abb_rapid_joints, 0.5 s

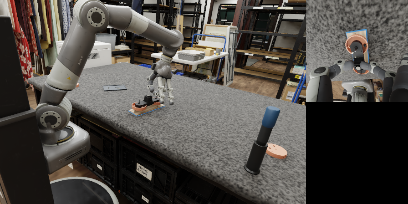R joints 36 19 19 90 -32 105 61, 510 -146 84, -20 20 -96, -38 -92 -11, 14, tips 0 -20 158, 30 125 157, 0 18 160, -30 125 157. Torso joints 453. Base. Camera -236 -680 427, 75 53 -40, 60 -80 7
MoveAbsJ [36.3,19.0,18.5,90.0,-31.8,104.9,60.7], vmax, fine, tool0;
g_MoveTo 14.1;
Set_thumb [0.0,-19.5,157.7];
Set_index [30.3,124.8,157.0];
Set_middle [0.0,17.8,159.9];
Set_ring [-30.3,124.9,156.6];
Set_torso [453.4];
Set_base [0.0,0.0,0.0];

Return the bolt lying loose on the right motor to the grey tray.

MoveAbsJ [37.3,15.2,20.1,95.5,-28.7,96.1,52.9], vmax, fine, tool0;
g_MoveTo 16.5;
Set_thumb [0.0,-20.8,157.8];
Set_index [30.3,125.1,156.7];
Set_middle [0.0,18.4,159.9];
Set_ring [-30.3,124.6,156.5];
